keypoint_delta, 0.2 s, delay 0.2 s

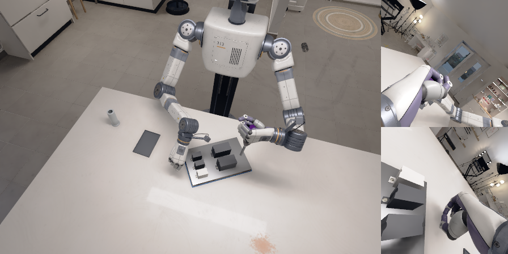R -43 987 439, -22 97 -5, -21 -10 -97, 0, tips 18 41 106, 19 54 107, 7 44 67, -10 41 59, -21 41 54. L 198 658 491, -66 2 75, 75 12 66, 0, tips 36 -65 102, 20 -37 69, 5 -35 69, -9 -30 67, -21 -28 66. Base. Camera 1784, 2 83 56, 100 -2 0

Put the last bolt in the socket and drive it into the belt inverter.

R523491533455485468463481468t499501499i500498499m500500500r500500500l499500499 L453503501508502506507502507t498497498i501493488m499492488r498488483l499487481 B500500500
